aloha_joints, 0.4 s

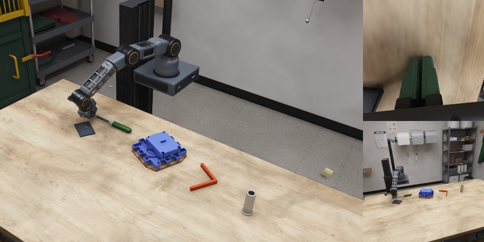R joints 100 77 43 -16 93 71, -79 -508 788, -17 56 -81, -17 79 59, 3. Torso joints 480. Base. Camera 1179 -1848 1964, -39 74 -55, 85 51 8
[1.742, 1.349, 0.748, -0.274, 1.620, 1.241, 0.03, 0.480, 0.000, 0.000, 0.000]

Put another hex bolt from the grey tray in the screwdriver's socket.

[1.735, 1.362, 0.739, -0.276, 1.624, 1.250, 0.00, 0.480, 0.000, 0.000, 0.001]
